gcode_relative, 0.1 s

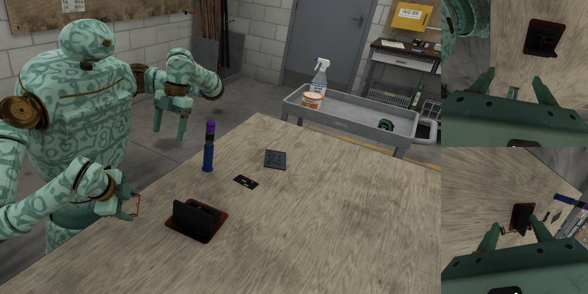R 490 -185 165, 1 61 -80, -48 70 53, 64. L 451 20 295, 1 -25 -97, 100 1 1, 80. Base. Camera 1038 -677 784, -43 75 -50, 84 54 9

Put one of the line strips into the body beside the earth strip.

T1 G91 G1 X-4.9 Y22.0 Z8.7 A2.6 B-5.2 C5.4 S60.3
T2 G91 G1 X0.2 Y-0.6 Z0.3 A0.4 B-0.1 C0.0 S79.9
